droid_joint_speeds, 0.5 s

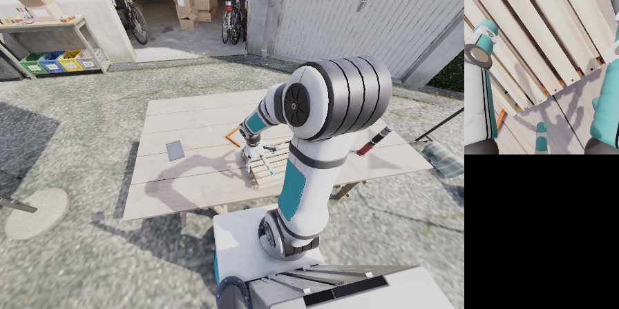R joints -3 12 133 -25 37 -71, 440 -44 890, 2 -26 -96, -8 96 -26, 158, tips 0 -89 147, 113 -37 129, 53 72 147, -52 71 147, -113 -37 129. Torso joints 637. Base. Head -11 55. Camera 13 174 1573, 57 -11 -82, -18 -98 0

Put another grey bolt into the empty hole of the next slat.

[0.02, 0.01, -0.02, 0.04, 0.00, 0.12, 0.06, 0.000, 0.019, -0.001, 0.000, 0.000, 0.000, -0.010, -0.013, -0.001, 0.011, -0.015, 0.000, 0.000, 0.000, 0.000, 0.000, 0.000, 0.000, 0.000, 0.00, 0.00]
